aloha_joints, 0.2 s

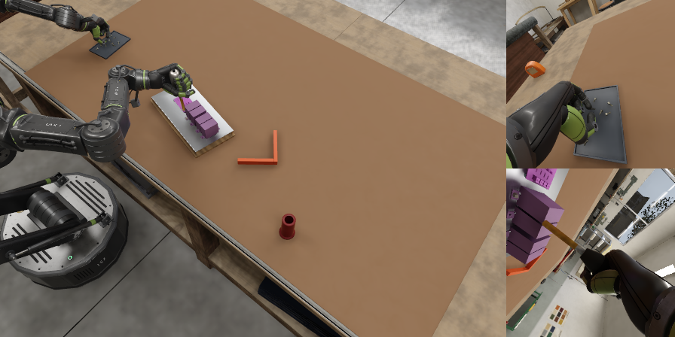R joints 104 66 -116 117 7 -93 13, 512 -474 964, 14 -99 -9, 98 15 -9, 0, tips 36 64 103, 19 35 72, 6 34 72, -9 30 68, -20 29 66. L joints 88 33 -103 91 45 -69 106, 608 149 779, 14 -16 -98, -86 -50 -5, 0, tips 17 -36 106, 18 -58 108, 7 -43 74, -10 -40 66, -21 -39 60. Torso joints 293. Base. Camera -36 -1171 1863, 42 35 -84, 64 -77 0
[1.532, 0.568, -1.796, 1.587, 0.786, -1.211, 1.855, 0.00, 0.017, -0.036, 0.106, 0.018, -0.058, 0.108, 0.007, -0.043, 0.074, -0.010, -0.040, 0.066, -0.021, -0.039, 0.060, 1.821, 1.154, -2.022, 2.046, 0.128, -1.617, 0.230, 0.00, 0.036, 0.064, 0.103, 0.019, 0.035, 0.072, 0.006, 0.034, 0.072, -0.009, 0.030, 0.068, -0.020, 0.029, 0.066, 0.293, 0.000, 0.000, 0.000]

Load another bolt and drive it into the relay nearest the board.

[1.529, 0.564, -1.796, 1.581, 0.786, -1.213, 1.859, 0.00, 0.017, -0.035, 0.107, 0.018, -0.059, 0.108, 0.007, -0.044, 0.074, -0.010, -0.040, 0.066, -0.021, -0.039, 0.060, 1.822, 1.155, -2.019, 2.046, 0.134, -1.615, 0.230, 0.00, 0.034, 0.075, 0.096, 0.021, 0.043, 0.054, 0.006, 0.041, 0.053, -0.010, 0.040, 0.049, -0.022, 0.039, 0.048, 0.293, 0.000, 0.000, 0.000]
